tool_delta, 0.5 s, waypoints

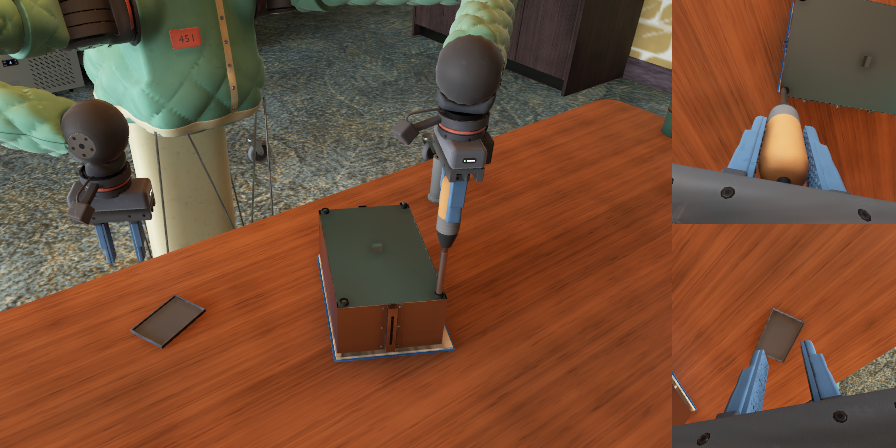R -326 581 767, 0 100 1, -99 1 -10, 34. L 170 494 767, -1 100 0, -7 0 100, 35. Camera 791, 0 57 82, 100 0 0

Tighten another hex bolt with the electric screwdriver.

R500500500 L501507498500500500490
